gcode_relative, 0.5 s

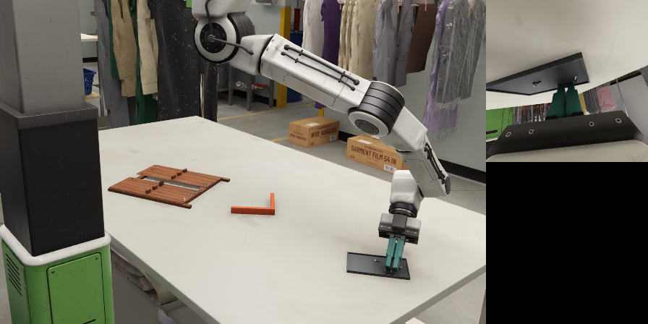R 592 -335 22, -66 -34 -67, 45 -89 0, 6. Base. Camera -409 -952 644, 61 72 -32, 77 -64 3

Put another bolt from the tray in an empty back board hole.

G91 G1 X-0.3 Y1.8 Z15.4 A0.7 B-1.7 C0.1 S0.1
